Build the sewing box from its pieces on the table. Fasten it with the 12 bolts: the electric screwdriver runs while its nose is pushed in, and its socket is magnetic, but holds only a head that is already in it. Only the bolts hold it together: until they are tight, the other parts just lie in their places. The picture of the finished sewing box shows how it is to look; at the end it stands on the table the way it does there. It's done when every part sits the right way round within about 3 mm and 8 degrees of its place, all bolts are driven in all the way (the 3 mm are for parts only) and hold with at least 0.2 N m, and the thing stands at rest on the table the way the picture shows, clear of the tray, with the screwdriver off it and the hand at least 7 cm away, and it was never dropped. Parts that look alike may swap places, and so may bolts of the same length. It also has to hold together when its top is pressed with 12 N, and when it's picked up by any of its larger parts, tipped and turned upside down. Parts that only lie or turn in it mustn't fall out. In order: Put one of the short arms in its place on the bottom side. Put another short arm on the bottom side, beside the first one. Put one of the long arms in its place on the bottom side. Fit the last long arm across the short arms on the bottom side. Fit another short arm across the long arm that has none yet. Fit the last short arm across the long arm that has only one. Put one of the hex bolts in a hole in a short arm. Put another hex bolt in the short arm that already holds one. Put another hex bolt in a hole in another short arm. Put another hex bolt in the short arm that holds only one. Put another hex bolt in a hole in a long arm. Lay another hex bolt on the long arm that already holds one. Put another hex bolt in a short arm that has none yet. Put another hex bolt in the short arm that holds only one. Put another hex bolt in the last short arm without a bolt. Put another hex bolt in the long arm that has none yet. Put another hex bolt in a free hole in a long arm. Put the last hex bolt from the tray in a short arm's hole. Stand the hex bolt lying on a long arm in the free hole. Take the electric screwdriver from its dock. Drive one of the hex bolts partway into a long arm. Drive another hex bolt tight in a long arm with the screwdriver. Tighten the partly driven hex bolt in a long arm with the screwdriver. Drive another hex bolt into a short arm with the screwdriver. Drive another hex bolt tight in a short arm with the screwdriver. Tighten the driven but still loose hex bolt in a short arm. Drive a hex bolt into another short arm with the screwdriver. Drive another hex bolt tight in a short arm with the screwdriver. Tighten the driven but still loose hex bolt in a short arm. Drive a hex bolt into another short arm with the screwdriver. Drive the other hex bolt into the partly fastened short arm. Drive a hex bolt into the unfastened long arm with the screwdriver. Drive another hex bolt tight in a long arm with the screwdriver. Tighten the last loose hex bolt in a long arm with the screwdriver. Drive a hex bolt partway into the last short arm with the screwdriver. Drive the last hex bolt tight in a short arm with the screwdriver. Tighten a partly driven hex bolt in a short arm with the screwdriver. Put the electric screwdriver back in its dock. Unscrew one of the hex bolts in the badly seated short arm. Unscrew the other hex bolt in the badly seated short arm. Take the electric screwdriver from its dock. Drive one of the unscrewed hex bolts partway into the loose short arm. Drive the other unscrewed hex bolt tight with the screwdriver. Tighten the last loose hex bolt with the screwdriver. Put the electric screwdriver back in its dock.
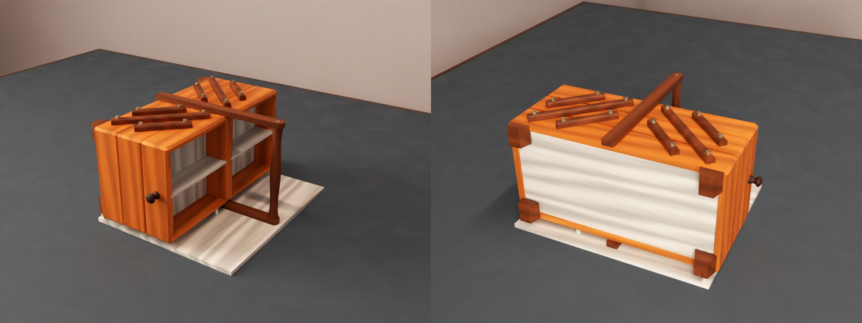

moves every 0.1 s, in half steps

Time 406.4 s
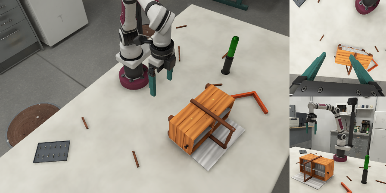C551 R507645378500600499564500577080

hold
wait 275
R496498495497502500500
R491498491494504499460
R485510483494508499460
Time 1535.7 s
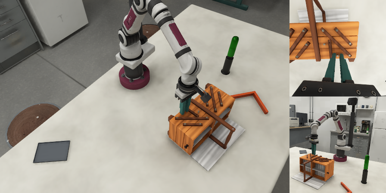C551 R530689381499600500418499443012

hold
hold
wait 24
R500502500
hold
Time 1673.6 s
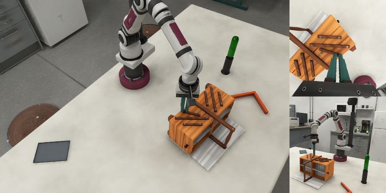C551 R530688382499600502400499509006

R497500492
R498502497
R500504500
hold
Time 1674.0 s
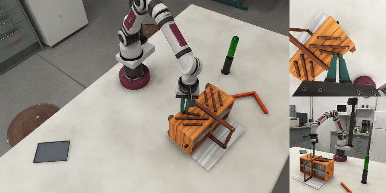C551 R530688381499600502400499509006

hold
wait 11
R500500500500500500514
R500500500500500500504
hold
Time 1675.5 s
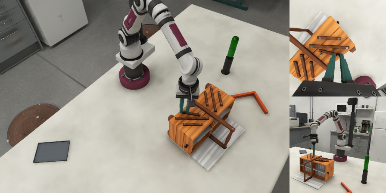C551 R530688381499600502400499509012

hold
hold
hold
hold
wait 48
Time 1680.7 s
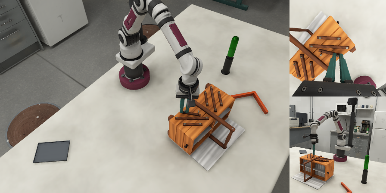C551 R530688381499600502400499509010

R500496500
R500492500
R500488500
R500486500
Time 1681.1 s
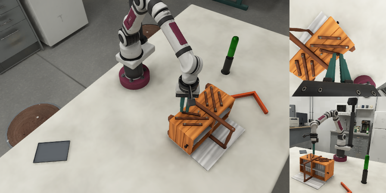C551 R530687381499600502400499509010

R500488500
R504492499500500500505
R514494499
R526496498
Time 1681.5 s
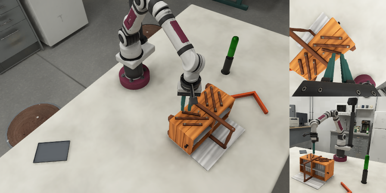C551 R532685381499600502400499509015

R539496499499500498497
R546496499
R548494498
R543498498497500500500
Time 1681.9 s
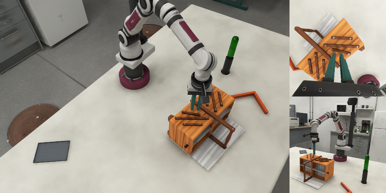C551 R541684381499600502400499509012

R530502498
R516504498
hold
R503500500
hold
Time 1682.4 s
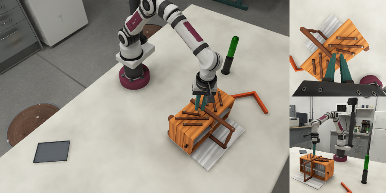C551 R545684381499600501400499509012

hold
R500500500500502500500
R499500498500528500500
R499502498500560500500
R500502500500578500500
